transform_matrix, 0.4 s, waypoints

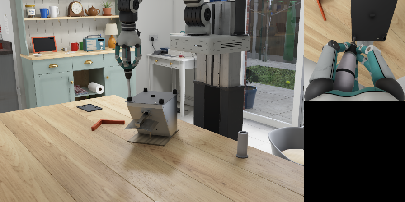R 580 170 345, -3 -9 -100, 31 95 -10, 18, tips 0 -31 149, 16 -3 146, 5 8 141, -6 10 142, -18 3 144. Base. Camera 1339 1481 571, -54 -81 -24, -83 56 -2
matrix: -0.951 0.306 -0.030 0.580 0.308 0.947 -0.095 0.170 -0.001 -0.100 -0.995 0.345; gripper: 0.018; thumb: 0.000 -0.031 0.149; index: 0.016 -0.003 0.146; middle: 0.005 0.008 0.141; ring: -0.006 0.010 0.142; little: -0.018 0.003 0.144
base: 0.000 0.000 0.000

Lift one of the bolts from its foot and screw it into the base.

matrix: -0.951 0.307 -0.028 0.578 0.308 0.947 -0.095 0.172 -0.002 -0.099 -0.995 0.344; gripper: 0.003; thumb: -0.001 0.003 0.131; index: 0.001 -0.005 0.138; middle: -0.008 0.001 0.131; ring: 0.005 -0.005 0.129; little: 0.008 -0.017 0.132
